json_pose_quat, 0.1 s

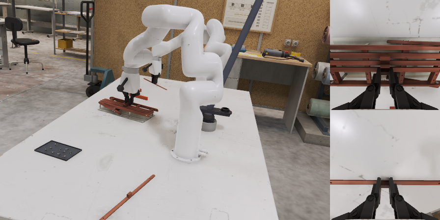R 430 -660 31, -1 -1 -100, 73 -68 -1, 17. L 420 -20 75, 1 1 -100, 97 -24 0, 17. Camera -16 1429 593, 15 -93 -35, -97 -20 10
{"right": {"position": [0.430, -0.660, 0.031], "rotation": [0.000, 0.917, 0.398, -0.008], "gripper": 0.017}, "left": {"position": [0.420, -0.020, 0.075], "rotation": [0.002, -0.787, -0.617, -0.005], "gripper": 0.017}}

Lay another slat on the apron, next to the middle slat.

{"right": {"gripper": 0.009}, "left": {"position": [0.420, -0.020, 0.074], "rotation": [0.006, -0.787, -0.617, -0.008], "gripper": 0.032}}
